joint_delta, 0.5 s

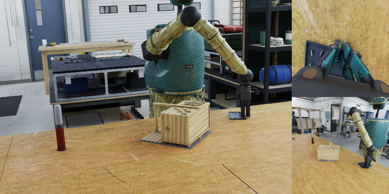R joints 118 -9 45 103 -63 -39 -158, 584 204 21, 0 2 -100, 91 -42 0, 10. Torso joints 604. Base. Camera 2424 -895 626, -94 25 -22, 26 96 -5

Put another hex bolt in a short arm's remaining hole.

R501501501500501499499490 B500500500
